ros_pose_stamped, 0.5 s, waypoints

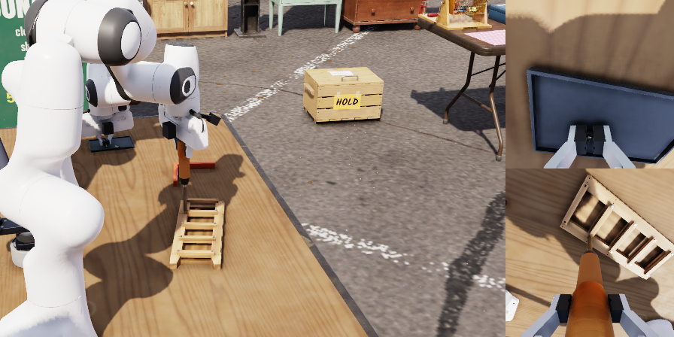R 404 86 218, 1 0 -100, 31 -95 0, 34. L 236 658 17, 0 0 -100, 97 23 0, 6. Camera 111 -1511 940, 26 86 -43, 96 -28 2
right_pose: {position: {x: 0.4037, y: 0.0861, z: 0.2178}, orientation: {x: 0.987, y: 0.158, z: 0.003, w: 0.001}}
right_gripper: {position: 0.0343}
left_pose: {position: {x: 0.2360, y: 0.6575, z: 0.0173}, orientation: {x: 0.619, y: 0.786, z: 0.002, w: 0.001}}
left_gripper: {position: 0.0059}

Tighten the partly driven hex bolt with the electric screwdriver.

right_pose: {position: {x: 0.4034, y: 0.0854, z: 0.2131}, orientation: {x: 0.987, y: 0.158, z: 0.005, w: -0.001}}
right_gripper: {position: 0.0000}
left_pose: {position: {x: 0.2355, y: 0.6573, z: 0.0195}, orientation: {x: 0.618, y: 0.786, z: 0.002, w: 0.001}}
left_gripper: {position: 0.0209}
